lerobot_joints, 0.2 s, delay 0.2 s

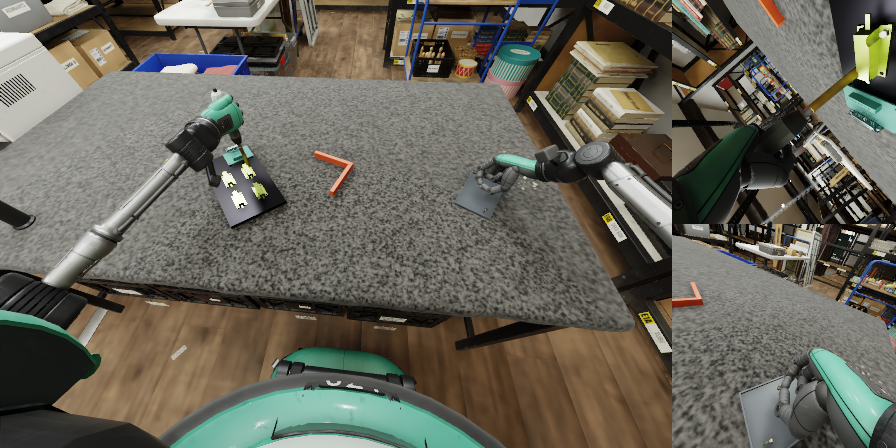R joints 48 52 -41 68 92 -52 -14, 600 -324 35, -9 38 -92, 97 25 1, 0, tips 18 40 105, 19 53 107, 6 45 63, -10 43 56, -22 41 51. L joints 30 46 -24 94 -12 -27 -31, 683 378 179, 76 65 -6, -64 76 11, 0, tips 34 -64 103, 21 -40 66, 6 -38 66, -9 -35 61, -22 -33 58. Torso joints 230. Base. Camera 136 8 508, 55 7 -83, 10 -99 -2
{"right_j1.pos": 47.8, "right_j2.pos": 51.9, "right_j3.pos": -40.7, "right_j4.pos": 68.5, "right_j5.pos": 92.1, "right_j6.pos": -51.9, "right_j7.pos": -13.7, "right_grip.pos": 0, "right_thumb_x.pos": 17.9, "right_thumb_y.pos": 40.3, "right_thumb_z.pos": 105.4, "right_index_x.pos": 19.4, "right_index_y.pos": 53.3, "right_index_z.pos": 107.0, "right_middle_x.pos": 6.2, "right_middle_y.pos": 44.6, "right_middle_z.pos": 63.3, "right_ring_x.pos": -9.9, "right_ring_y.pos": 42.9, "right_ring_z.pos": 56.5, "right_little_x.pos": -21.8, "right_little_y.pos": 41.2, "right_little_z.pos": 51.3, "left_j1.pos": 29.9, "left_j2.pos": 45.8, "left_j3.pos": -24.4, "left_j4.pos": 94.3, "left_j5.pos": -11.7, "left_j6.pos": -27.1, "left_j7.pos": -31.5, "left_grip.pos": 0, "left_thumb_x.pos": 34.5, "left_thumb_y.pos": -64.3, "left_thumb_z.pos": 102.7, "left_index_x.pos": 20.8, "left_index_y.pos": -39.6, "left_index_z.pos": 65.5, "left_middle_x.pos": 5.9, "left_middle_y.pos": -38.5, "left_middle_z.pos": 65.7, "left_ring_x.pos": -9.5, "left_ring_y.pos": -34.7, "left_ring_z.pos": 61.3, "left_little_x.pos": -22.2, "left_little_y.pos": -32.9, "left_little_z.pos": 58.3, "t1.pos": 230.0, "forward.pos": 0.0, "left.pos": 0.0, "turn_left.pos": 0.0}

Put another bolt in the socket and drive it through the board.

{"right_j1.pos": 38.3, "right_j2.pos": 51.8, "right_j3.pos": -31.2, "right_j4.pos": 75.8, "right_j5.pos": 108.3, "right_j6.pos": -49.2, "right_j7.pos": -8.7, "right_grip.pos": 0, "right_thumb_x.pos": 18.6, "right_thumb_y.pos": 43.2, "right_thumb_z.pos": 104.1, "right_index_x.pos": 20.0, "right_index_y.pos": 49.5, "right_index_z.pos": 104.8, "right_middle_x.pos": 6.2, "right_middle_y.pos": 44.6, "right_middle_z.pos": 63.6, "right_ring_x.pos": -9.9, "right_ring_y.pos": 42.9, "right_ring_z.pos": 55.5, "right_little_x.pos": -21.8, "right_little_y.pos": 42.2, "right_little_z.pos": 51.3, "left_j1.pos": 33.4, "left_j2.pos": 49.4, "left_j3.pos": -26.8, "left_j4.pos": 99.4, "left_j5.pos": -5.3, "left_j6.pos": -31.3, "left_j7.pos": -33.9, "left_grip.pos": 0, "left_thumb_x.pos": 34.0, "left_thumb_y.pos": -65.3, "left_thumb_z.pos": 102.0, "left_index_x.pos": 21.3, "left_index_y.pos": -47.6, "left_index_z.pos": 57.5, "left_middle_x.pos": 5.0, "left_middle_y.pos": -45.5, "left_middle_z.pos": 58.7, "left_ring_x.pos": -10.2, "left_ring_y.pos": -41.7, "left_ring_z.pos": 54.3, "left_little_x.pos": -22.2, "left_little_y.pos": -39.9, "left_little_z.pos": 48.4, "t1.pos": 230.1, "forward.pos": 0.0, "left.pos": 0.1, "turn_left.pos": 0.0}
